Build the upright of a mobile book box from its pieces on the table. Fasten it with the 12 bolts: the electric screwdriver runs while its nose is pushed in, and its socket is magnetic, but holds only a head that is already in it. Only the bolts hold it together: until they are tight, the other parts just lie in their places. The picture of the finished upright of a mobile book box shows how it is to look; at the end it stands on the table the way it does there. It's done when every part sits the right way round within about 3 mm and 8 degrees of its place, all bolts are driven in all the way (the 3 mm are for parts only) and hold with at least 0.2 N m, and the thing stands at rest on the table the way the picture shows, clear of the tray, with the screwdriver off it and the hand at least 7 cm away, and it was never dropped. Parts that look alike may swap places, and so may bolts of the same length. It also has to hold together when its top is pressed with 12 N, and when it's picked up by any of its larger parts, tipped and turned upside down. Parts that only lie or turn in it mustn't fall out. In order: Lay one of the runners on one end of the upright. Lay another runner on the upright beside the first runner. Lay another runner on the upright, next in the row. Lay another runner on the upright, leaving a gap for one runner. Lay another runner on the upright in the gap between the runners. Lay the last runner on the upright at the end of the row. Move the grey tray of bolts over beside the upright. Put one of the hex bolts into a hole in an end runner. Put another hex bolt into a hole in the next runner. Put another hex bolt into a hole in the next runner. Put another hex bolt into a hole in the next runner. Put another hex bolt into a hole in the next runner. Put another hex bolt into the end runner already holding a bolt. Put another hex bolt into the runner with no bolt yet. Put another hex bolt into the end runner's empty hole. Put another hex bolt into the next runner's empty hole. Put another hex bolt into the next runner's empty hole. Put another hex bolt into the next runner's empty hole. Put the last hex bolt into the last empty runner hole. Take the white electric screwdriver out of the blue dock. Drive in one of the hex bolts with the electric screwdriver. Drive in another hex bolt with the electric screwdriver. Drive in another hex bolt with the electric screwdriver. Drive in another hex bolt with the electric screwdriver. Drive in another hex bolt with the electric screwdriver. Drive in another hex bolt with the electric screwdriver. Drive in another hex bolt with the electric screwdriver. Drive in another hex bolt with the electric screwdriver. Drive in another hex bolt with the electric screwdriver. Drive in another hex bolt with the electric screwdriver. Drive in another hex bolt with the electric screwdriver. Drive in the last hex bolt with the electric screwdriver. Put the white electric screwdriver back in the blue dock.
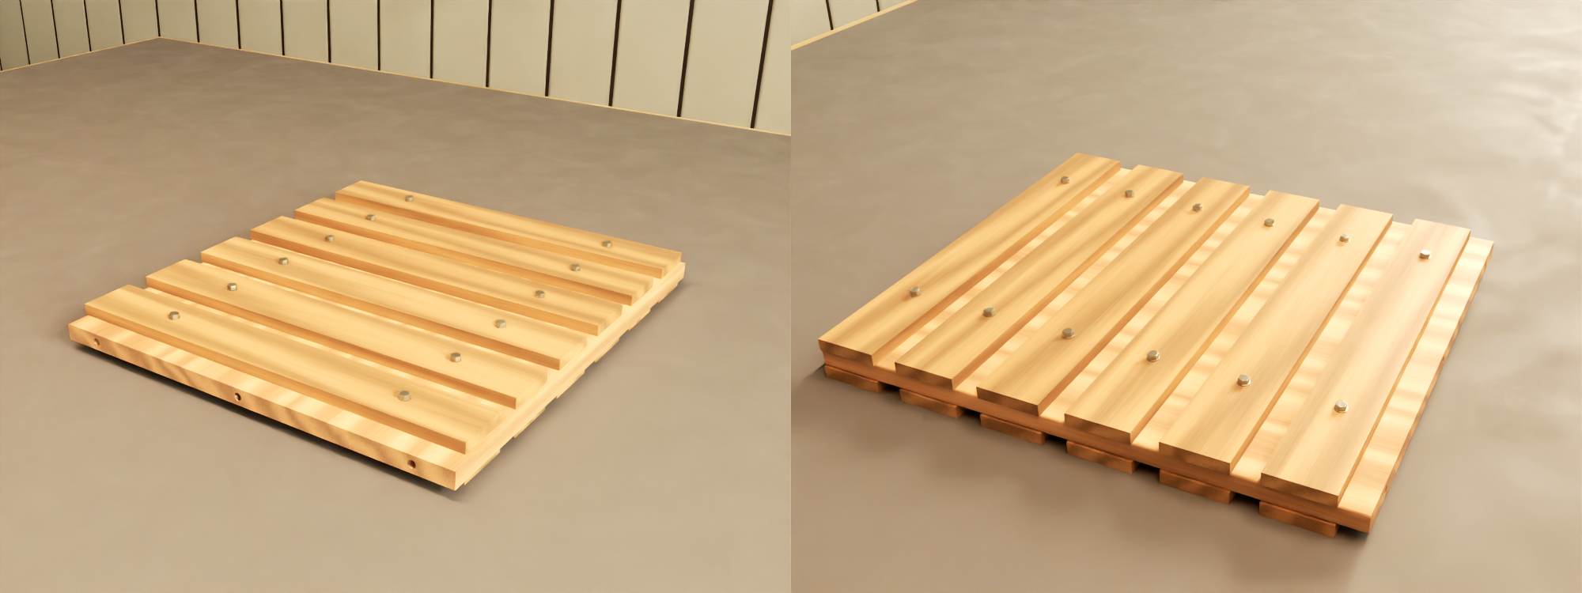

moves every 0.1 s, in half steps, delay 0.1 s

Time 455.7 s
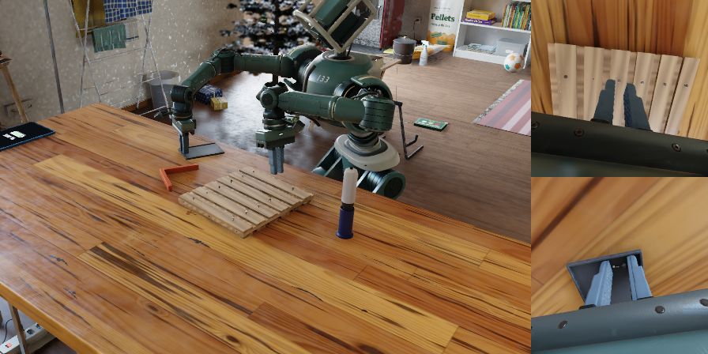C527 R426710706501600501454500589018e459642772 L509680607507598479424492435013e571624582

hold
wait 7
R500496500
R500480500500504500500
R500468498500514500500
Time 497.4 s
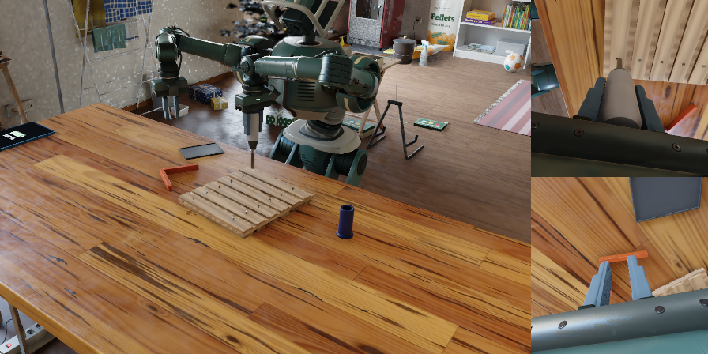C527 R422668682501600499590499544023e411619756 L490669655501600498423499436037e545603607

L500504500
L500504500
L498502500
L498500498
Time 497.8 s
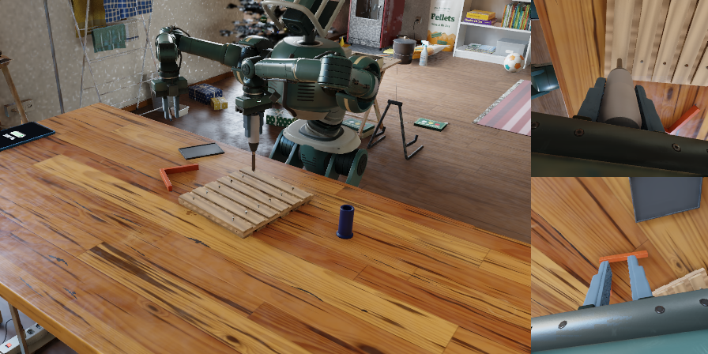C527 R422668681501600499590499544023e411619756 L491671656501600498423499436037e545604606

hold
L502500498
L504500500
hold
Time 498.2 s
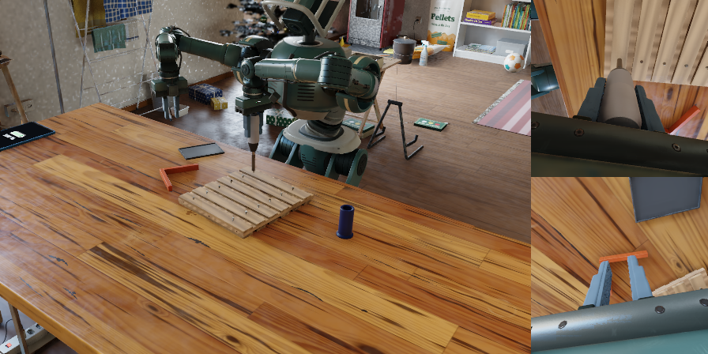C527 R422668682501600499590499544023e411619756 L491671655501600499423500436037e545604606

L500500502
L500500504
L498500504
L496500500
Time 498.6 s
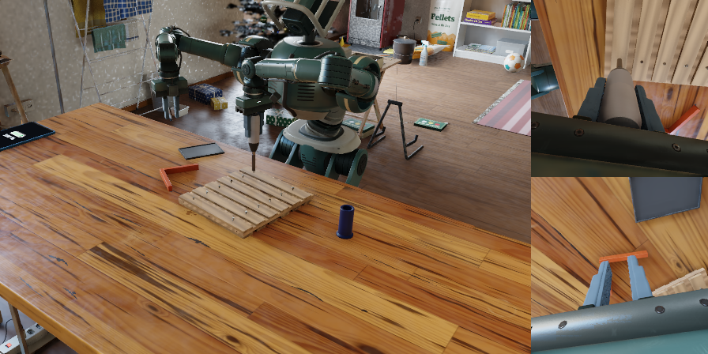C527 R422668681501600499590499544023e411619756 L491671656501600498423499436037e545604606

hold
L500500498
L502502498
L502506500
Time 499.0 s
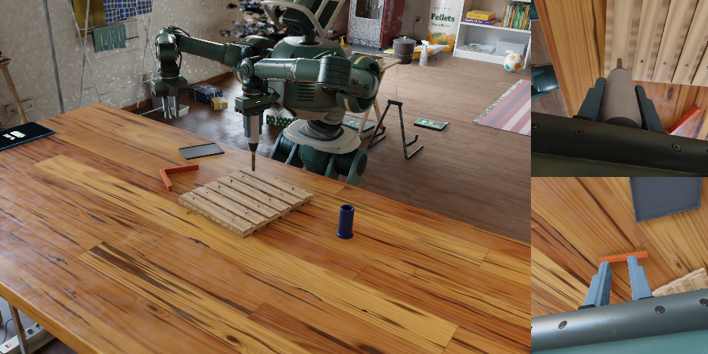C527 R422668681501600499590499544023e411619756 L491671655501600498423500436037e545604606

L500510500
L500510500
L500510500
L500510500
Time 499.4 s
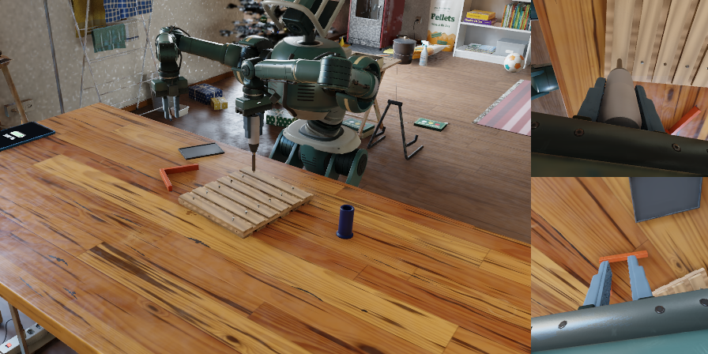C527 R422668682501600499590499544023e411619756 L491672656501600498423500436037e545605606

L500510500
hold
hold
hold
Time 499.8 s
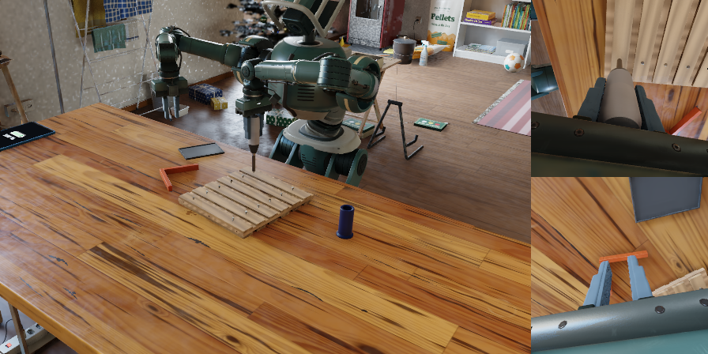C527 R422668682501600499590499544023e411619756 L491672656501600498423500436037e545605606

hold
hold
hold
hold
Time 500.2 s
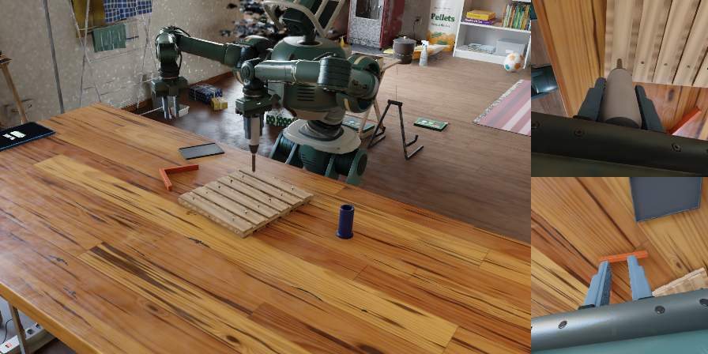C527 R422668682501600499590499544023e411619756 L491672656501600498423500436037e545605606

L502506498
L500508498
L500508500
hold
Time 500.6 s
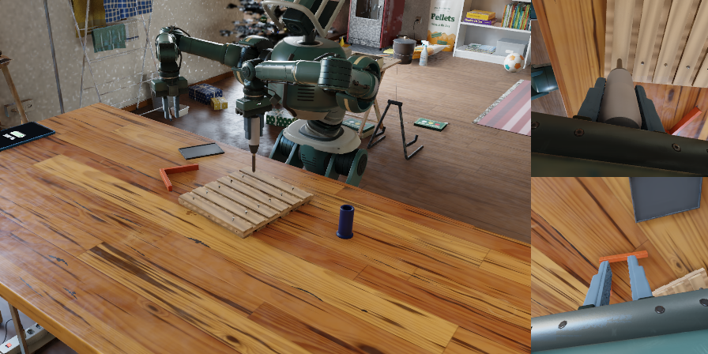C527 R422668682501600499590499544023e411619756 L491673655501600499423500436037e545605606

L500508500
hold
hold
hold
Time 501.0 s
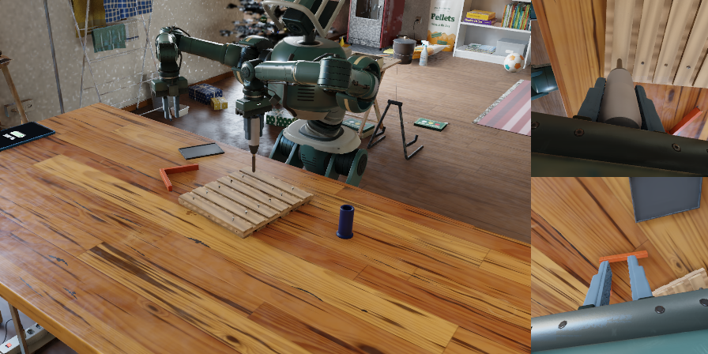C527 R422668682501600499590499544023e411619756 L491673655501600498423500436037e545605606

L500508500
hold
hold
hold
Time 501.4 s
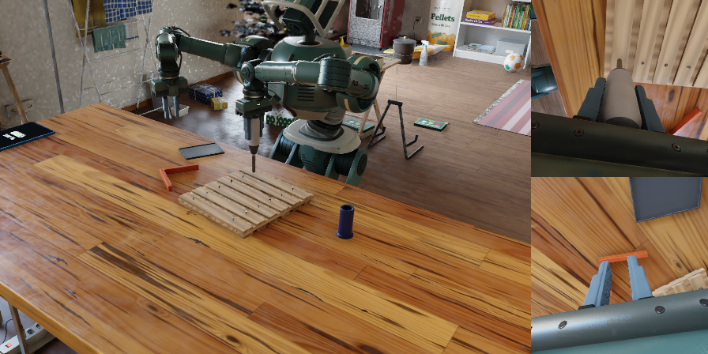C527 R422668682501600499590499544023e411619756 L491673655501600498423500436037e545605606

hold
L500508500
hold
L500508500
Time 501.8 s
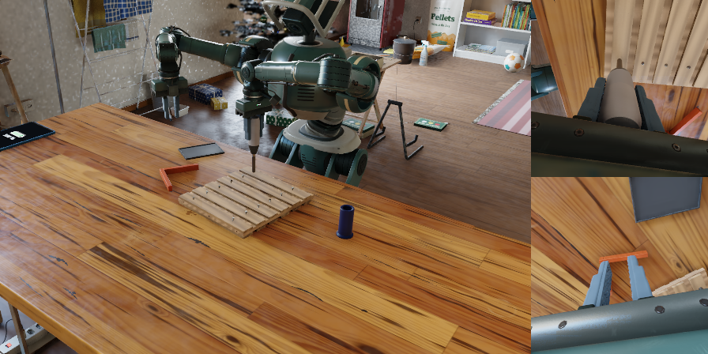C527 R422668682501600499590499544023e411619756 L491673655501600498423500436037e545605606

L500508500
hold
L500508500
hold
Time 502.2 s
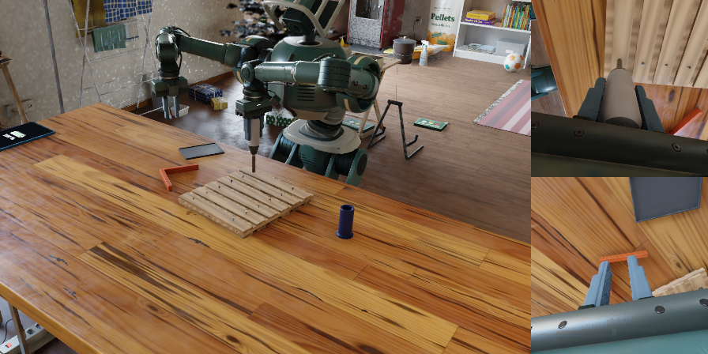C527 R422668682501600499590499544023e411619756 L491673656501600498423500436037e544606606

hold
hold
hold
hold
